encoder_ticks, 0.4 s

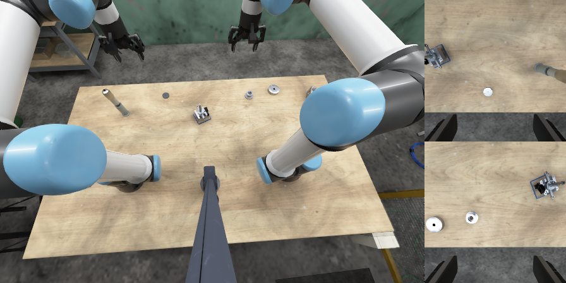R joints 12 2 86 88 90 12, 530 -185 363, -1 0 -100, 0 100 0, 85. L joints -1 -10 94 84 90 -1, 476 297 383, 0 0 -100, 0 100 0, 85. Camera -103 -4 839, 38 -2 -92, -6 -100 0
2181,2072,3022,3046,3072,2181,85,2031,1929,3120,3002,3072,2031,85

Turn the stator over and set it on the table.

2181,2072,3022,3046,3072,2181,85,2021,1922,3135,3009,3072,2021,85
